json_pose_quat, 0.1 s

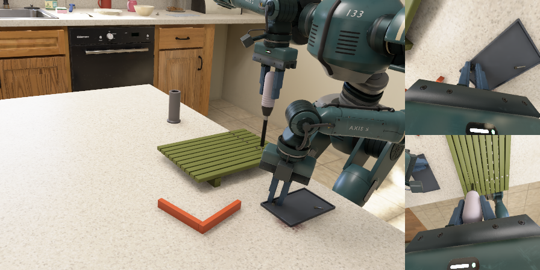R 410 64 207, 0 0 -100, 3 -100 0, 34. L 518 246 18, 3 -14 -99, -56 82 -13, 12. Base. Camera 1098 768 485, -52 -76 -39, -84 54 7
{"right": {"position": [0.410, 0.064, 0.207], "rotation": [0.001, -1.000, -0.015, 0.000], "gripper": 0.034}, "left": {"position": [0.518, 0.246, 0.018], "rotation": [0.008, 0.294, -0.953, 0.068], "gripper": 0.012}, "base": [0.000, 0.000, 0.000]}

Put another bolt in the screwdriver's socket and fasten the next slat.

{"right": {"position": [0.410, 0.064, 0.208], "gripper": 0.000}, "left": {"position": [0.518, 0.246, 0.017]}}
